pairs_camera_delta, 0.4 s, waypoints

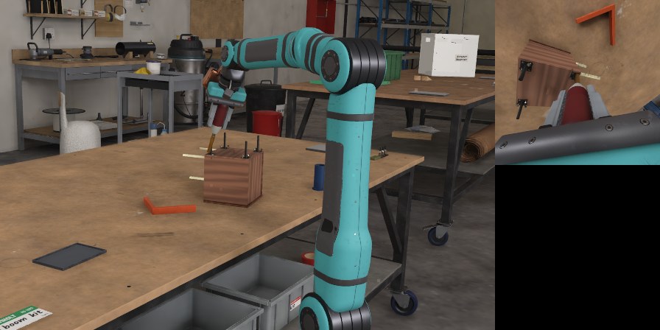R -92 -128 1988, -29 85 44, -94 -16 -31, 35. Base. Camera 555, 3 -98 -21

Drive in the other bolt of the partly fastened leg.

position x=-2 y=+2 z=+1 rotation rx=-6.5 ry=+16.9 rz=+8.2 grip=-35 | base forward=+0 left=+0 turn_left=+0.0
